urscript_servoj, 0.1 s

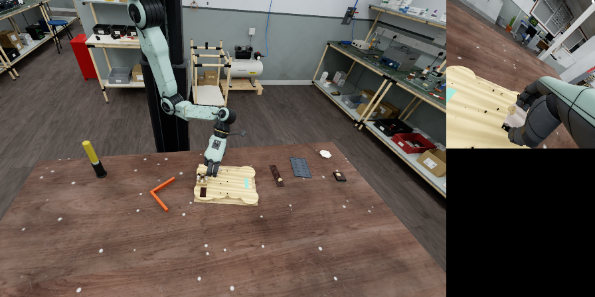R joints -58 10 99 -38 -98 66, 443 342 852, 1 -5 -100, 95 -31 3, 47, tips 20 20 149, 31 87 150, 8 86 150, -14 52 69. Torso joints 686. Base. Camera 1088 327 1592, -73 5 -68, -2 100 9
servoj([-1.0060, 0.1752, 1.7197, -0.6661, -1.7112, 1.1522])
rq_move(150)
set_thumb([0.020, 0.020, 0.149])
set_index([0.031, 0.087, 0.150])
set_middle([0.008, 0.086, 0.150])
set_ring([-0.014, 0.052, 0.069])
set_torso([0.686])
set_base([0.000, 0.000, 0.0000])

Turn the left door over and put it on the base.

servoj([-1.0679, 0.1954, 1.6834, -0.6203, -1.6224, 1.1027])
rq_move(182)
set_thumb([0.020, 0.028, 0.148])
set_index([0.031, 0.083, 0.149])
set_middle([0.008, 0.081, 0.149])
set_ring([-0.014, 0.051, 0.068])
set_base([0.000, 0.000, 0.0002])
